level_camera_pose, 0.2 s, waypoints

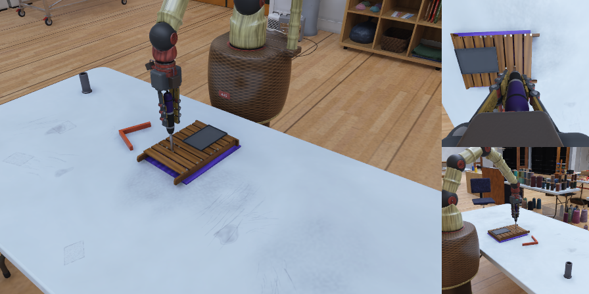R -172 657 1097, -1 100 -3, -65 -3 -76, 29. Base. Camera 828, 0 58 82, 100 0 0
R457664524499600497435497424029 B500500500

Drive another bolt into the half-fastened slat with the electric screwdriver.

R457666524500600497435497424000
